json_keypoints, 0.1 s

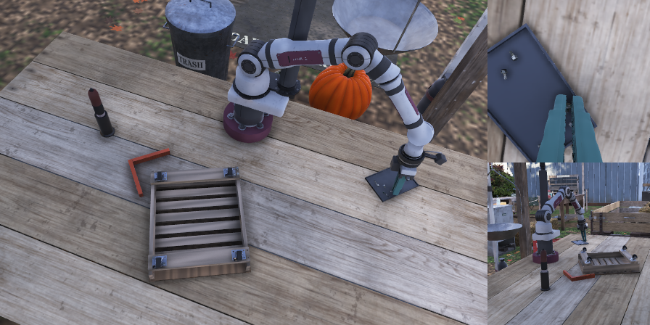R 91 525 26, 9 15 -98, 99 10 11, 6. Camera 806 200 986, -54 -13 -83, -33 94 7
{"arm": {"points": [80.5, 506.1, 144.4, 78.6, 523.2, 24.9, 104.3, 525.9, 27.7]}}

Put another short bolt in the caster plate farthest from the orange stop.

{"arm": {"points": [82.8, 505.7, 153.8, 82.9, 521.3, 34.3, 103.0, 523.9, 36.4]}}
